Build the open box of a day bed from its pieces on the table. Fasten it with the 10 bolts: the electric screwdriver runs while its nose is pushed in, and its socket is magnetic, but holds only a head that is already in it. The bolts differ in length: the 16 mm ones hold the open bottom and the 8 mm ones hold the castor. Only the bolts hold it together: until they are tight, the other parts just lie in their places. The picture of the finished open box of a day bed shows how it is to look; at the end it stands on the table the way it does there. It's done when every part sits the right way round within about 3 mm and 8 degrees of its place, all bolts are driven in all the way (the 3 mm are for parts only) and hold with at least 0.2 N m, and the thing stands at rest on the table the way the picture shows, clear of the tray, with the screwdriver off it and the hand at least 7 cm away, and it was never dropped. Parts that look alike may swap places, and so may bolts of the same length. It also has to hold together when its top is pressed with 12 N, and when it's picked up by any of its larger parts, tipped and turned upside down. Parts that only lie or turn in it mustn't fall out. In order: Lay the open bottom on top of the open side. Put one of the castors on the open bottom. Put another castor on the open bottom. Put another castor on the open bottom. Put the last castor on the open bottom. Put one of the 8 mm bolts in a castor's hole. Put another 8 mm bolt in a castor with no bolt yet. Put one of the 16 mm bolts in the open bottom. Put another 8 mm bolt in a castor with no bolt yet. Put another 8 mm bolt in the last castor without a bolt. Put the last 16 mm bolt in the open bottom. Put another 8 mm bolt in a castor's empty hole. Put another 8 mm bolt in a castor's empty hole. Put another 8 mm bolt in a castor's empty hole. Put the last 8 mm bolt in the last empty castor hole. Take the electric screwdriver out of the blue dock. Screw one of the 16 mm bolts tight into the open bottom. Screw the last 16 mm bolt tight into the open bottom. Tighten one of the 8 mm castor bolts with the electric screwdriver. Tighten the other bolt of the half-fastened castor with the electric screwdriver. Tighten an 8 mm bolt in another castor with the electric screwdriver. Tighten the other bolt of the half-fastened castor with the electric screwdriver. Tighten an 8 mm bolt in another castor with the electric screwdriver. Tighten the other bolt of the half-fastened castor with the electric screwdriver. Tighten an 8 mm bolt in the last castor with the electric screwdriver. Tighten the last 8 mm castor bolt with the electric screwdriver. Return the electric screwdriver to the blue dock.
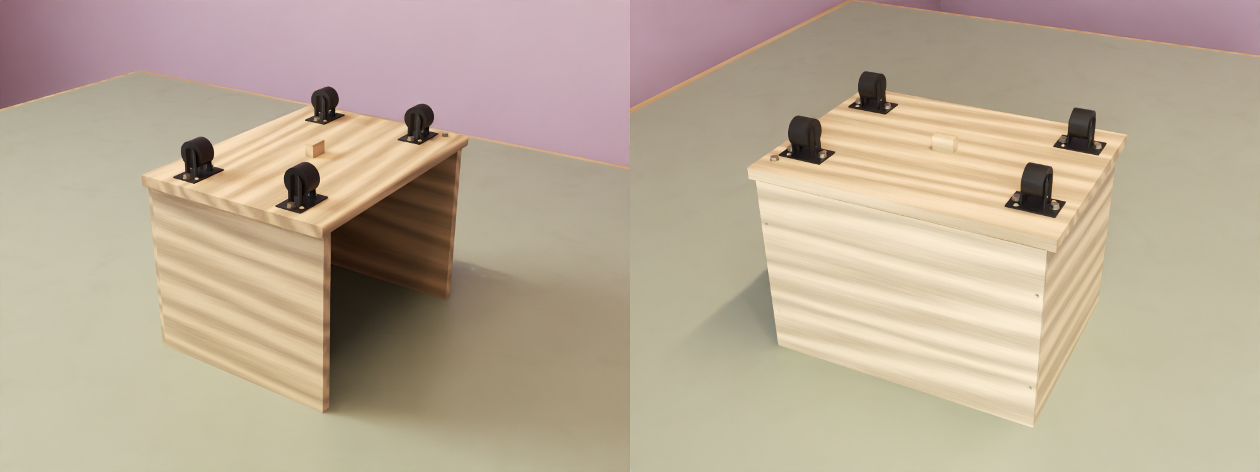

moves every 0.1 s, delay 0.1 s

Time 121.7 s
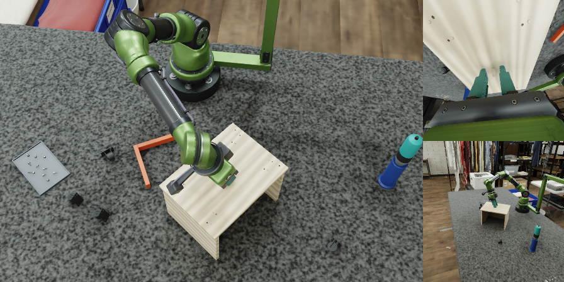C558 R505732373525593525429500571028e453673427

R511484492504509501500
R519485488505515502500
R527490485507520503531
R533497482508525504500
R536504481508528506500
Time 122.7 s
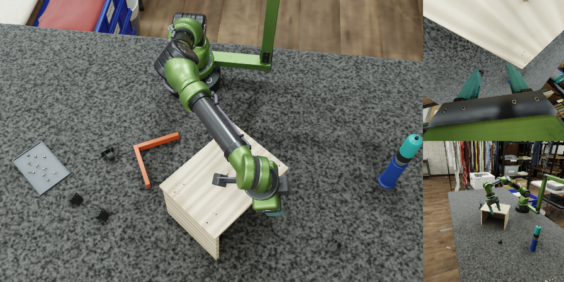C558 R534731357529593521502478597059e479681414

R538530484496526507500
R539533484494524506500
R540535485493522505500
R540536485491521504500
R539534487491519502500
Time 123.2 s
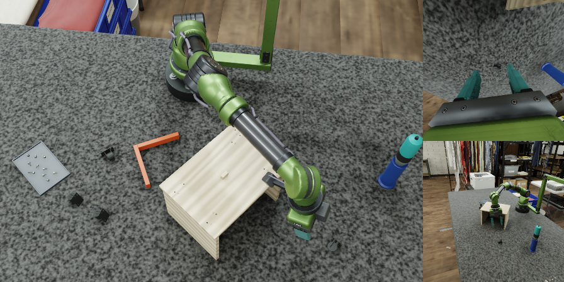C558 R555748349522597501547488587059e495689410

R537531490491515500500e522517499
R531528493492511500500
R523524495494508499500
R514518497496504499500
R506512499
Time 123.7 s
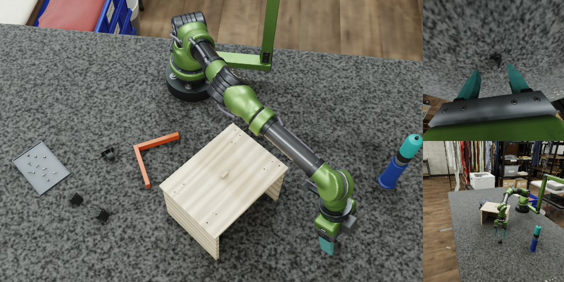C558 R571763345520597484566499575059e507698410

R502506499499500500500
hold
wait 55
R500501500500500500492
R500502500
R501504501
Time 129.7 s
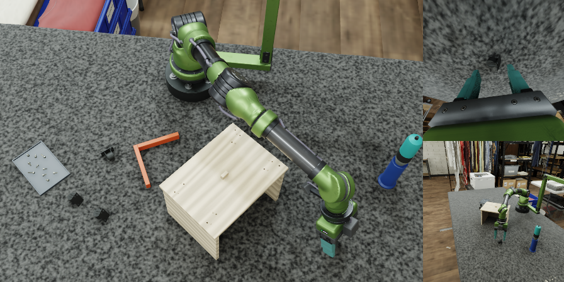C558 R572765345520596483566500575059e508699410

R501508501500501500500
R501513500500501500496
R501514500
R501513501
R501511501
